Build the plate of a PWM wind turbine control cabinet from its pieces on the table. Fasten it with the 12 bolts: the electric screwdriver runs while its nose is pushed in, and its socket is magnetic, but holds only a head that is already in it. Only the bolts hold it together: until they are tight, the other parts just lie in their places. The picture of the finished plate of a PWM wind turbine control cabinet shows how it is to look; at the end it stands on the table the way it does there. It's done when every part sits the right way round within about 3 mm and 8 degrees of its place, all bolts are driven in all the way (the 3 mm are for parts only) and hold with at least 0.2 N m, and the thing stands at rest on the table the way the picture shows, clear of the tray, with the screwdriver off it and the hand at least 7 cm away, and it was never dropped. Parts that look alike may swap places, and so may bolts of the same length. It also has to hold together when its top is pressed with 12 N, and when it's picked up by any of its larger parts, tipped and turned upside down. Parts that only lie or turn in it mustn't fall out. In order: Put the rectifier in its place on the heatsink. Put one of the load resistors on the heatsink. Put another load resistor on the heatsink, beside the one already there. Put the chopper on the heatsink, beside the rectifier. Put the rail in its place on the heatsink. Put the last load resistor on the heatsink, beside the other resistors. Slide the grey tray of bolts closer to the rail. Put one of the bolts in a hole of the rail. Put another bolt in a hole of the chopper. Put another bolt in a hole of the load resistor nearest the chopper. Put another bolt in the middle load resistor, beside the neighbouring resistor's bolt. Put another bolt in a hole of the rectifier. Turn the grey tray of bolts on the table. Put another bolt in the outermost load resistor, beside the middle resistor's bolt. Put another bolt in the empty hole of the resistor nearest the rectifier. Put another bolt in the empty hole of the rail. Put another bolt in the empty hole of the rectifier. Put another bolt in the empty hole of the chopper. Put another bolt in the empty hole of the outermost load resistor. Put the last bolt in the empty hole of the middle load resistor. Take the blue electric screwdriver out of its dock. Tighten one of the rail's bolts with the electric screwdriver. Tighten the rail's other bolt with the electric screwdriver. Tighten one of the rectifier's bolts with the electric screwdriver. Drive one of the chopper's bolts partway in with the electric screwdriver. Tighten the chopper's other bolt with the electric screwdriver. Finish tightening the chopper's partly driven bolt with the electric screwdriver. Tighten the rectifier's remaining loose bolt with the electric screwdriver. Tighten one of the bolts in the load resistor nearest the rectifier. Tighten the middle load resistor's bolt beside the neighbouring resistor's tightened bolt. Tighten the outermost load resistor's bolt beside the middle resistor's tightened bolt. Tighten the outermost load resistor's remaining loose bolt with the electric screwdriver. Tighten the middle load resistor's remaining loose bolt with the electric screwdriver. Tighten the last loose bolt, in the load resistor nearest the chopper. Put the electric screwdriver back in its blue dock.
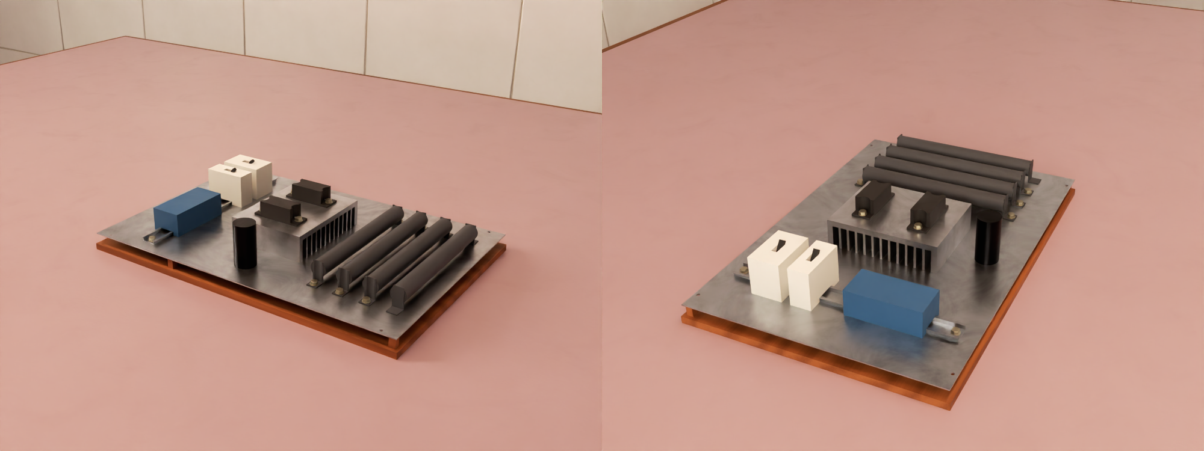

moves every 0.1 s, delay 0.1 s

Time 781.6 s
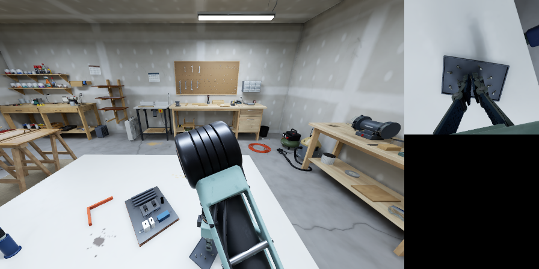C521 R506667344500600501482501402006e501523299

hold
hold
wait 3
R500500500500500500514
R500500500500500500506
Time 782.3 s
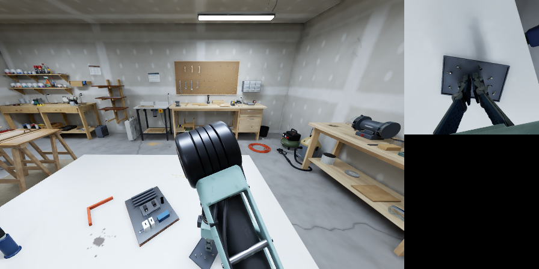C521 R506668344500600501482501402006e501523299

hold
hold
hold
hold
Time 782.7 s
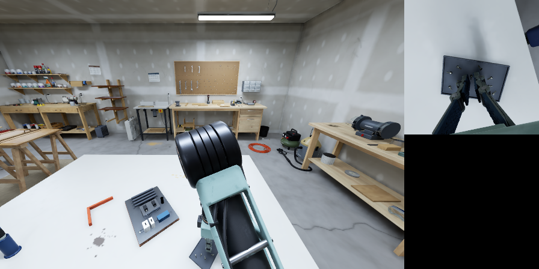C521 R506668344500600501482501402012e501523299

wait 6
R500499500
R500498500
R500497500
R501496500
R502494499
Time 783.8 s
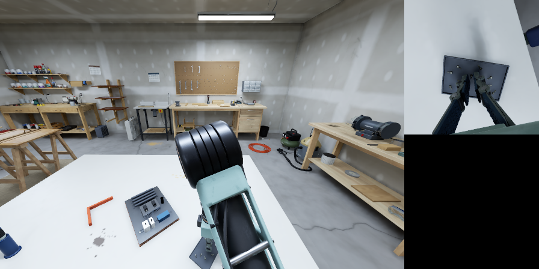C521 R506667344500600501482501402012e501523299

R503492498500500500540
R505491498500500500540
R506492497500500500540
R506494497500500500540
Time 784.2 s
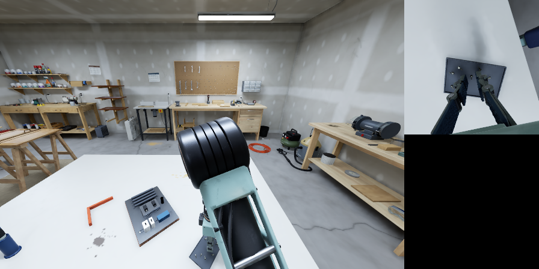C521 R508663343500600501481501402037e504520296

R505497498500500500540
R502499500500500500540
R500500500500500500540
R500500500500500500540
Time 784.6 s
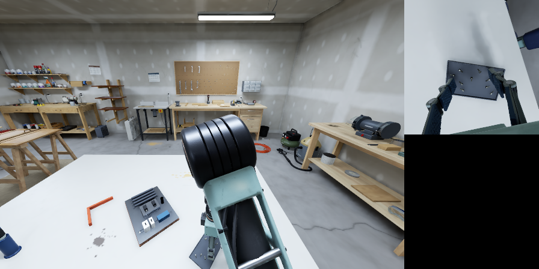C521 R509662343500600502482501402087e505519295

R500500500500500500540
R500500500500500500530
hold
hold
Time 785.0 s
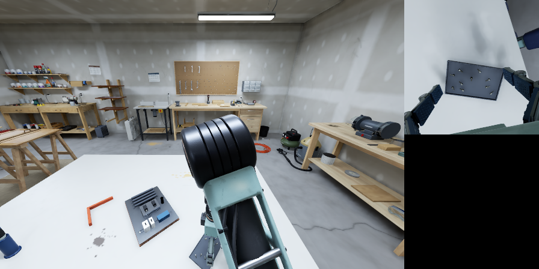C521 R510662343500600502482501402138e505519295

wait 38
R500499500
R500498500
R500497500
R501495500
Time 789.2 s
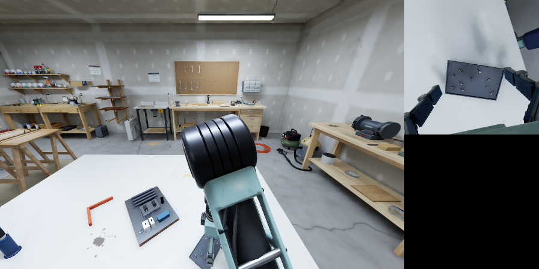C521 R510662343500600502482501402138e505519295

R503492502501501503500
R506489504503502506460
R510487507504502509460
R513486510505503511460
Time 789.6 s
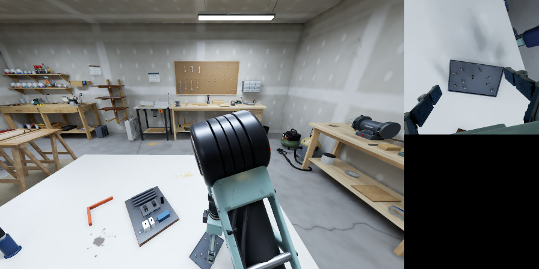C521 R511658344495600504480503402137e509517293

R519488514507504514460
R524491515507504516460
R528494514507504516460
R530496511507504517460e534505513
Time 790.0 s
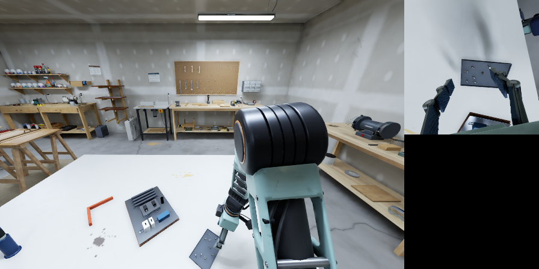C521 R521653350473595515473507404073e530514294

R530498503507504517462
R531498498507504516500
R530499492507503516500
R528499487507503517500
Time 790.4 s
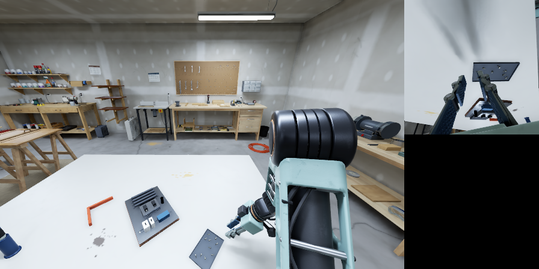C521 R533651351454585525466509406027e541516299

R524500482506503517500
R521500479506503517500
R516503478506503517500
R512507476505503517500
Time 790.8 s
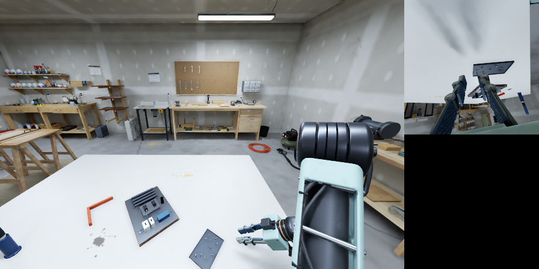C521 R544651344435568535459508409028e558524305

R508512476505502517500
R505516477505501517500
R503518480504501516500
R500516484503501513500
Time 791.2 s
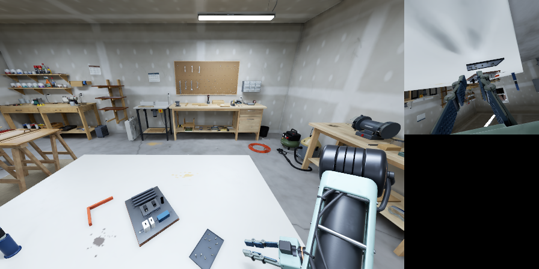C521 R548656334422545542454504411028e580540310

R499513489502501509500
R500509493501501505500
R500504496501500503500
hold
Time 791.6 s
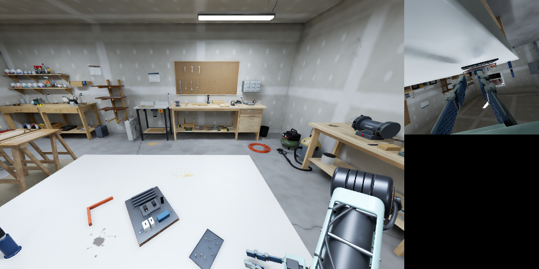C521 R549662328417531545452500412028e591555311

hold
hold
hold
hold
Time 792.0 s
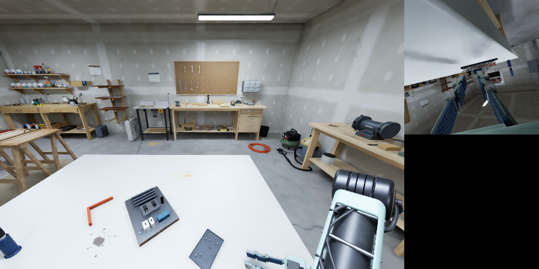C521 R549662328416530545453500412028e592556311

B502504500
B504511500
B506518500
B509523500
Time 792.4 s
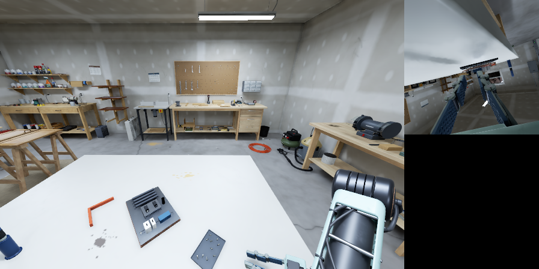C521 R549662328416530545453500412028e593556311

B511527500
B512530500
B512533500
B513534500
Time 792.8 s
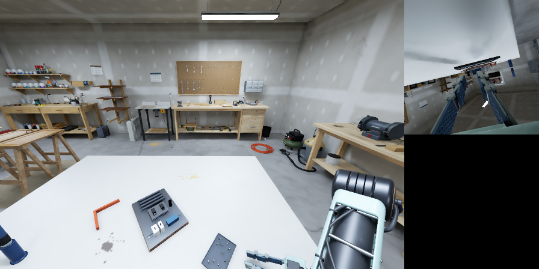C521 R549662328416530545453500412028e594556311

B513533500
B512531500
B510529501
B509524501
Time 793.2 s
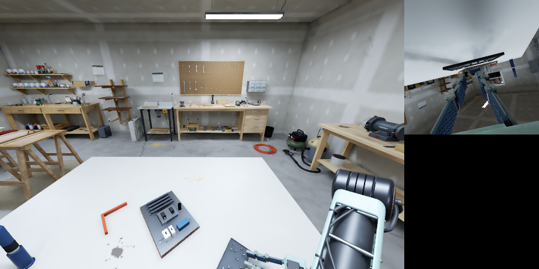C521 R549662328416530545453500412028e594556311

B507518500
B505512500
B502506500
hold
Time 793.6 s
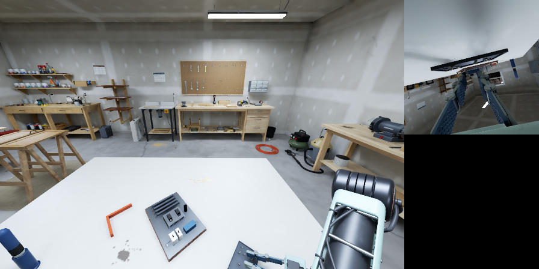C521 R549662328416530545453500412028e593556311

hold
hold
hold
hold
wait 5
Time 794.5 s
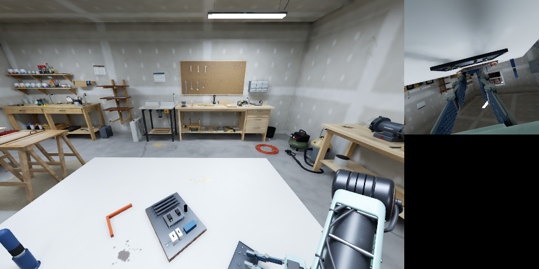C521 R549662328416530545453500412028e592556311

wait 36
R500499500
R500497500
R500496500
R500495501499500499500
R501492503498500497500
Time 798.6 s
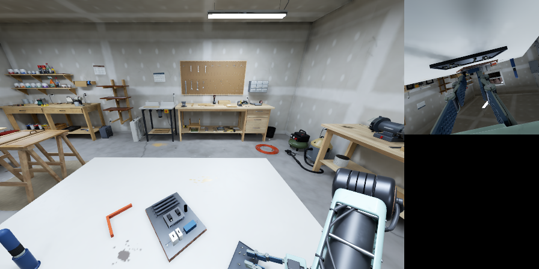C521 R549661328416531545453500412028e592555311

R502490507497500495540
R502489511496500492540
R502488514494500488540
R502489515493500486540
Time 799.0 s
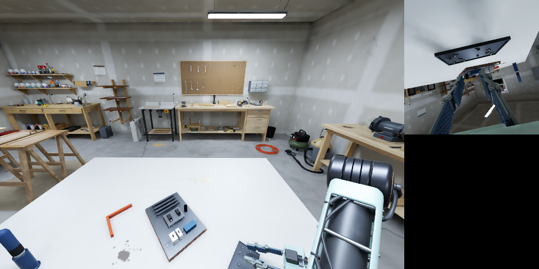C521 R549656332420542543452500412047e584545310

R501491516492500484540
R500495516491500484540
R498497516491500484540
R498499514491500484540
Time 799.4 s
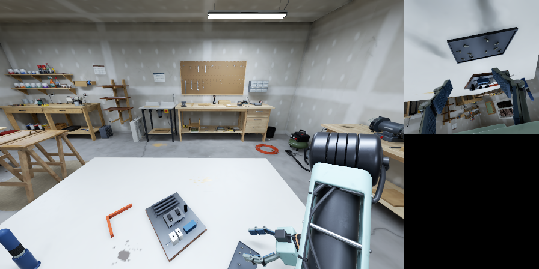C521 R549653339433564536453500412104e566529307

R497501513491500483527
R497502512491500484500
R497502512491500484500
R498503513492500483500
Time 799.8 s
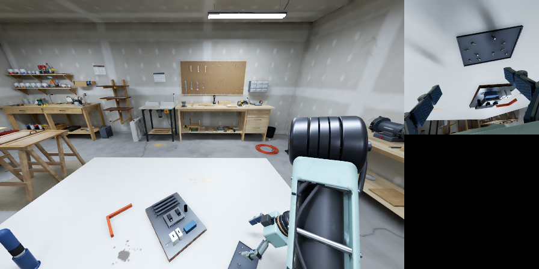C521 R548653345451583526453500412138e550520302

R498505513492500484500
R499507515491500483500
R500510515491500483500
R499512515492500484500
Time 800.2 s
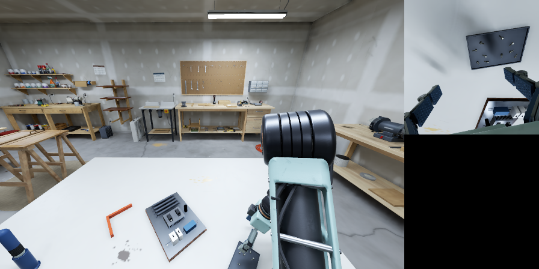C521 R547656351474596514453500412138e537518301

R499513513493500485500
R499512511494500487500
R500509509495500490500
R501506506497500493500
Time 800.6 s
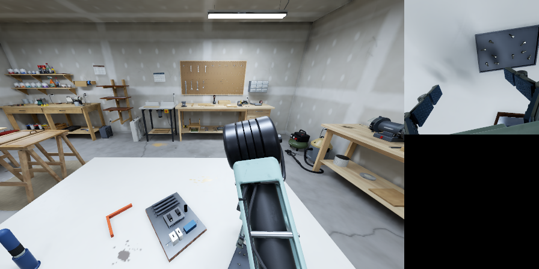C521 R546661357495600504453501412138e522523308

R500504503498500496500
R500502501499500498500
hold
hold
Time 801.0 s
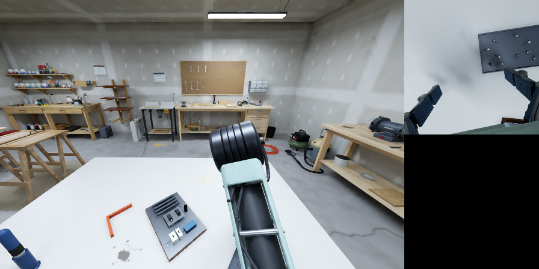C521 R547662358501600501453501412138e516526311

hold
hold
B493500500
B479500500
B464500500
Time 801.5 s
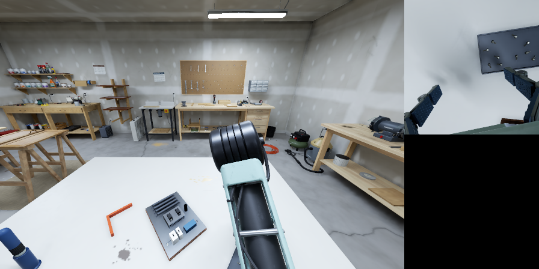C521 R547663358500600501453501412138e516526311

B453500500
B449500500
B453500499
B463500499
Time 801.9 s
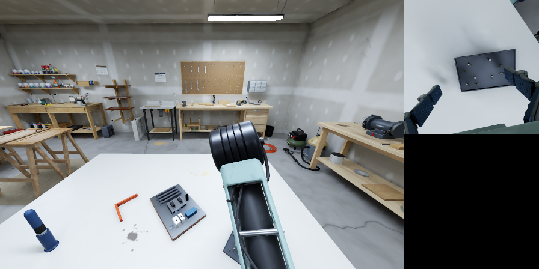C521 R547662358500600501453501412138e516526311

B478500500
hold
hold
hold
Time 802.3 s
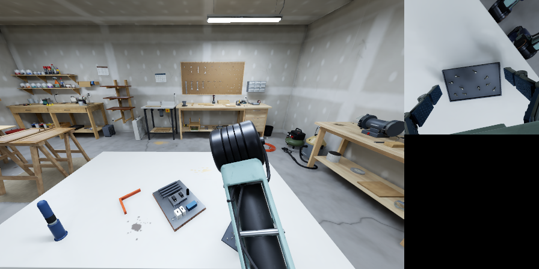C521 R547662358500600502453502412138e516526311

hold
hold
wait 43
R500499500
R500498500
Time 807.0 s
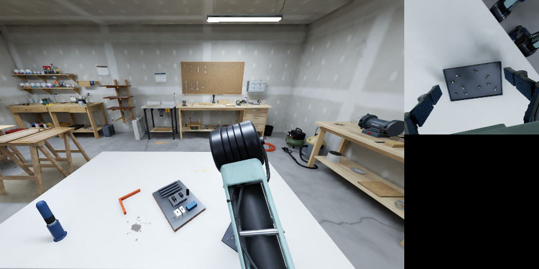C521 R547662358500600501453501412138e516526311

R500496500
R500495500501500502500
R499495500502500505500
R498495500504500507460
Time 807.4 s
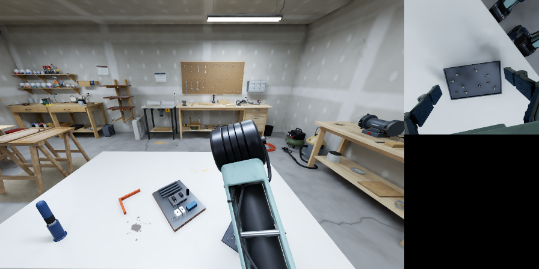C521 R547661358499600502453501412138e517525309

R498495500506500510460
R498495500507500514460
R497496500508500516460
R496497501508499516460
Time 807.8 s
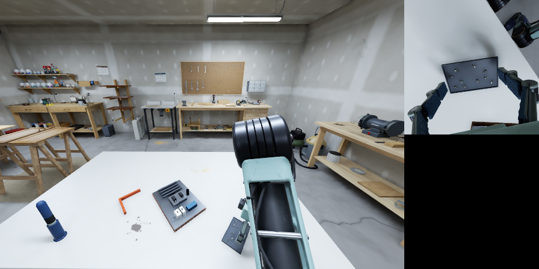C521 R546659358484598510453501412110e528521307

R496498500508499517460
R497499500509500517460
R497500501509500517462
R496501500509500517500
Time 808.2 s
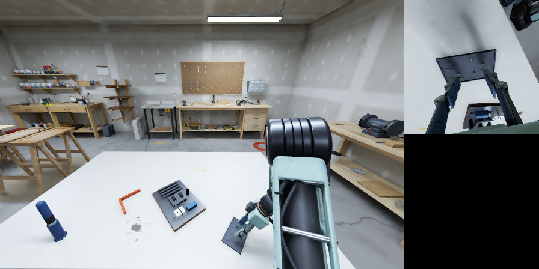C521 R544658358460589521454500411051e543522307

R497502500509500517500
R497501500509500516500
R497501501509500517500
R496502501508500517500
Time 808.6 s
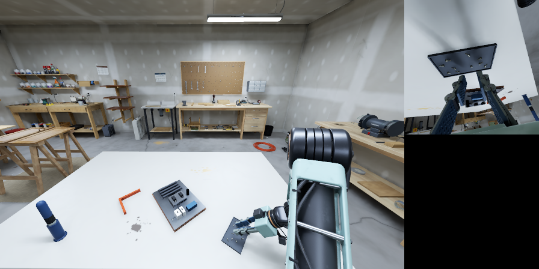C521 R543658358439573532454500411028e558529311

R496502500508500517500
R497502499509500516500
R497504499509500515500
R497505500507500514500
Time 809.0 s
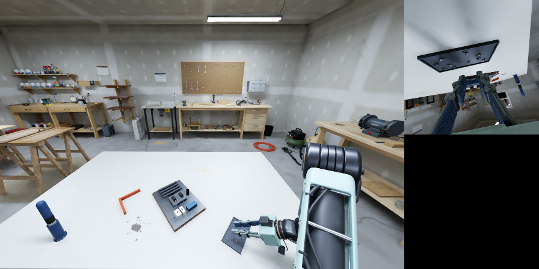C521 R541659358423550540454500411028e573541316

R498505500506500511500
R499504500504500508500
R499504499502500505500
R500504500501500502500
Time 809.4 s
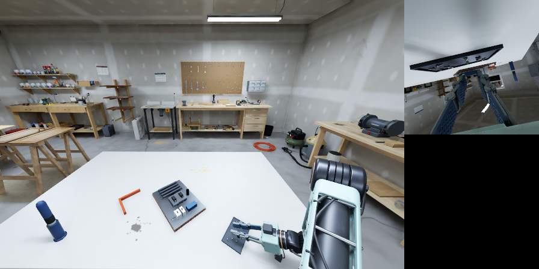C521 R541661358416532543454499411028e583555318

R499502500
hold
R500500500500500500500
hold
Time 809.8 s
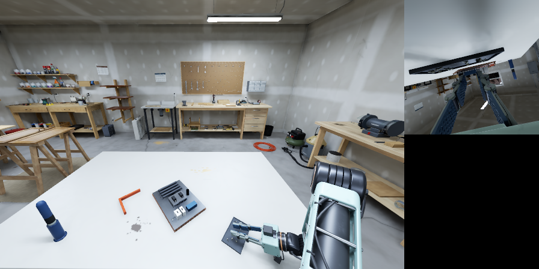C521 R541662358415531544454500411028e584555319

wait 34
R500500500500500500491
R500502500500499500500
R501504500500497500486
R502507500500496500500
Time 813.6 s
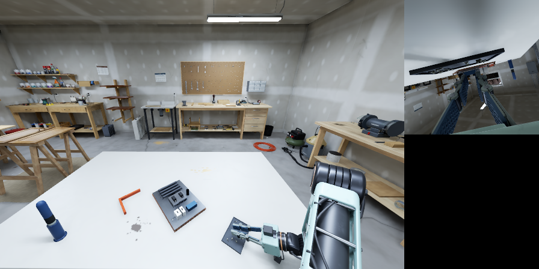C521 R541663358415531543455500411017e584556319

R502510500500495501500
R501511500e499513508
R500509500500498500500
R500506500
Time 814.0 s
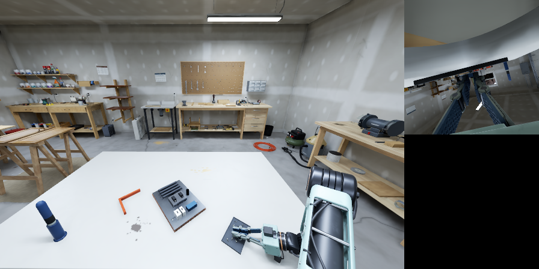C521 R541667358412530538460499408011e584561321

R501504501
R500502500
hold
hold
hold
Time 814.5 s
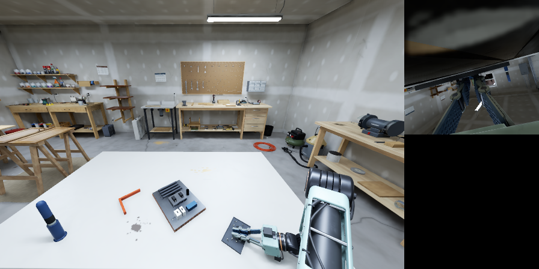C521 R541668358412530537461499408011e584563322

hold
hold
hold
hold
hold
R500501500
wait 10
R500501500
hold
hold
hold
hold
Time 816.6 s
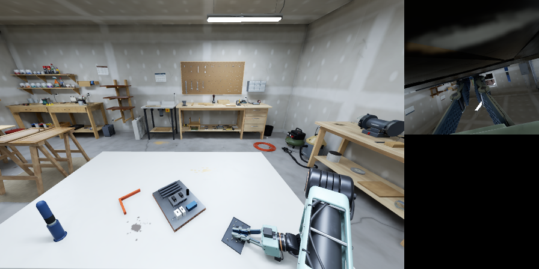C521 R541669358412530537461499408011e584563322

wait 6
R499500501499500500500
R498500501
hold
R499501500
hold
hold
hold
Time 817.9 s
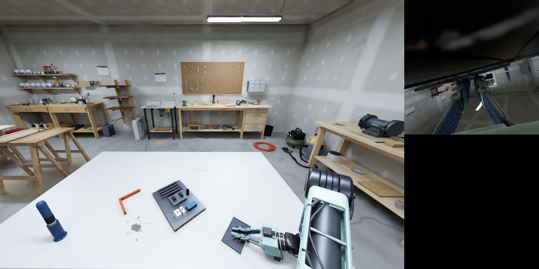C521 R541669358412530537461499408011e584563323

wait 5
R500501500500500500489
hold
hold
hold
hold
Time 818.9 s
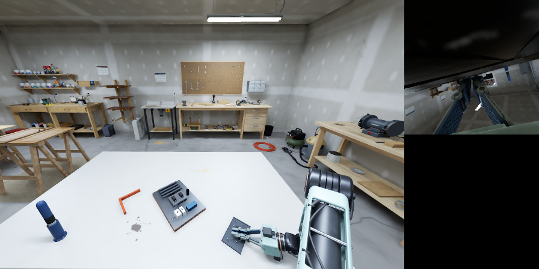C521 R541669358412530537461499408006e584563323

hold
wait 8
R500499500
R500498500
R500495500
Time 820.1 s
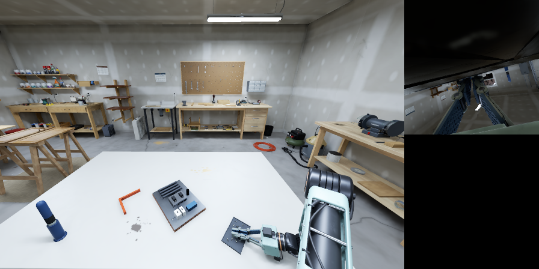C521 R541668358412530537461499408006e584563322

R499492500500500499500
R497489500
R492484501501499497500
R487480502501498495500
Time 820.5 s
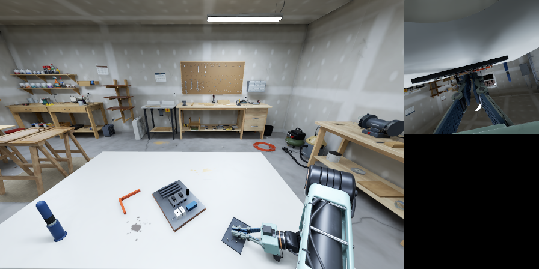C521 R540665358413531537461499408006e582559322

R480476504502498491500
R473474504504497489500
R466476505504496487500
R464482507504495485500
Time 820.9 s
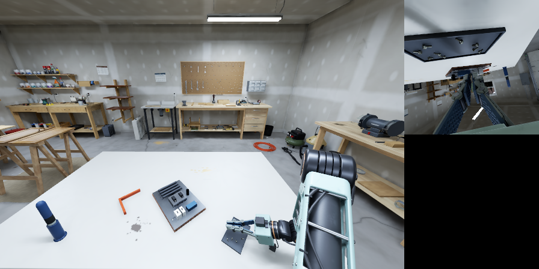C521 R530654360417542536465509407006e567538317

R462488507504494484500
R461493506504494483500
R461497506504494484500
R460498507504493484500
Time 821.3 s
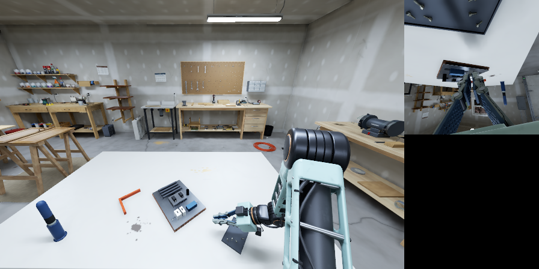C521 R515649362425558532476521405006e554528311

R460499507503493484500
R460499507502492484500
R459500507502491484500
R460500507502492484500
